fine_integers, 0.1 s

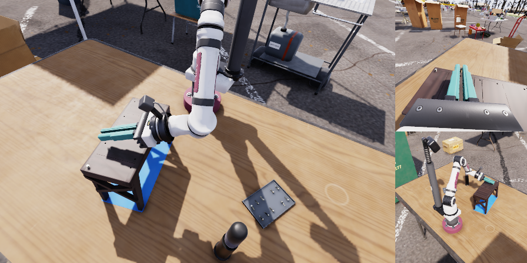R 469 -38 226, 41 -86 -31, -91 -42 -1, 6. Camera 645 293 619, -59 -28 -76, -49 87 7
46917,-3810,22611,17962,-11501,13153,603

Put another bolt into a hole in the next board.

46931,-4010,21489,17923,-11316,13093,371
